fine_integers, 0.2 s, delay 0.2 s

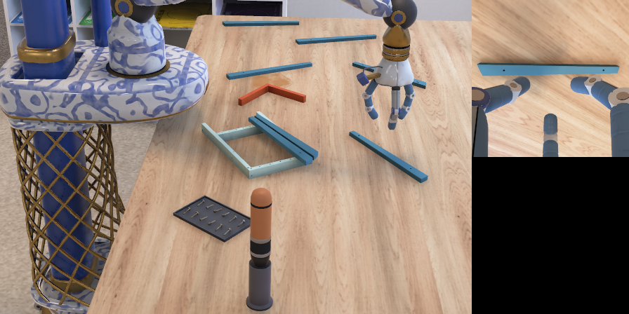R 673 -141 106, 0 1 -100, -8 100 1, 54, tips 0 -35 147, 30 17 146, -30 18 147. Base. Camera 443 -1808 903, -7 87 -48, 100 8 0
67293,-14091,10593,-1251,31351,82,5390,0,-3514,14678,3039,1748,14647,-2986,1757,14686,0,0,0

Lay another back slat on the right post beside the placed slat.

67100,-14621,4536,-1019,31272,98,5403,0,-3533,14669,2994,1782,14653,-3047,1765,14687,0,-3,0
